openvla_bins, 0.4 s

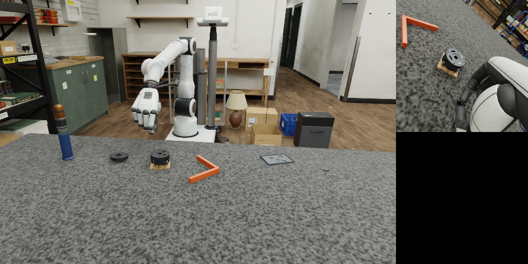R -199 4 1123, -2 93 37, -7 37 -93, 0, tips 25 50 155, 26 80 156, 9 63 92, -14 60 81, -31 58 74. Base. Camera 487, 1 -93 -36

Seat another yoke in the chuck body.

200 123 127 130 93 112 1 128 128 128 128 128 128 128 128 128 128 128 128 128 128 128 128 128 128
